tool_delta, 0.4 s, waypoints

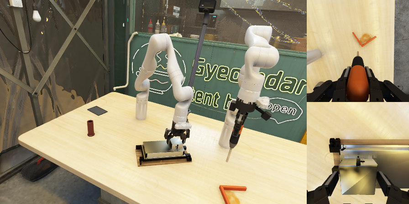R 186 634 842, 0 100 0, -98 0 -19, 85. L 399 395 644, 1 100 1, -57 1 -82, 35. Camera 1484, 3 42 91, 100 -8 0

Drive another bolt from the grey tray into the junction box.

R499516468500500500495 L500500499499499500491
